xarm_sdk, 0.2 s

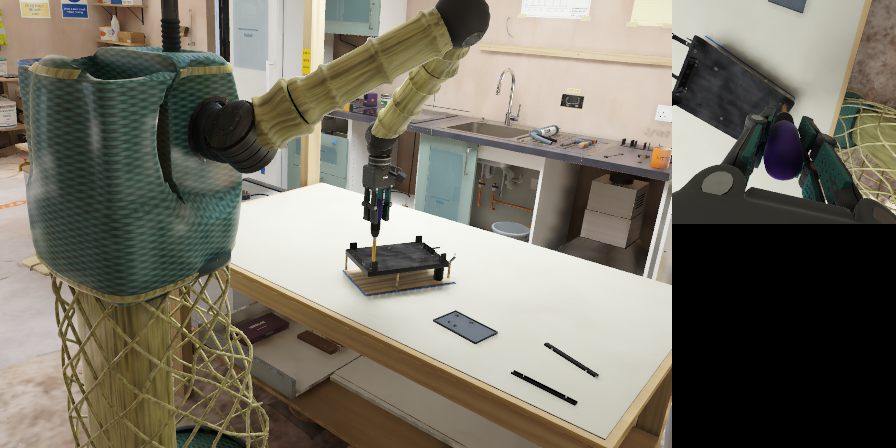R 536 -266 250, 1 0 -100, -98 20 -1, 32. Base. Camera -808 -1196 800, 73 59 -34, 64 -77 4
arm.set_servo_cartesian([536.4, -265.6, 249.6, -179.3, 0.1, -101.7])
arm.set_gripper_position(245)
base.move(0.0, 0.0, 0.0)

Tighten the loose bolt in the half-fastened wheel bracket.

arm.set_servo_cartesian([540.0, -267.2, 253.3, -179.3, 0.1, -89.2])
arm.set_gripper_position(1)
